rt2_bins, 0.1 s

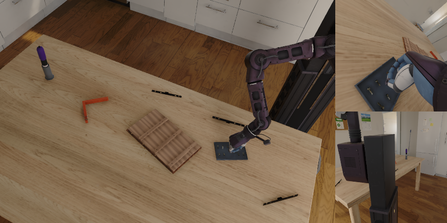R 360 -507 28, 0 0 -100, 36 -93 0, 0, tips 15 34 90, 16 44 91, 5 38 53, -9 36 47, -18 35 43. Base. Camera 1072 -869 1208, -62 3 -79, -2 100 6

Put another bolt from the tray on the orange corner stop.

0 128 128 136 128 128 128 254 128 128 128 128 128 128 128 128 128 128 128 128 128 128 128 128 128 128
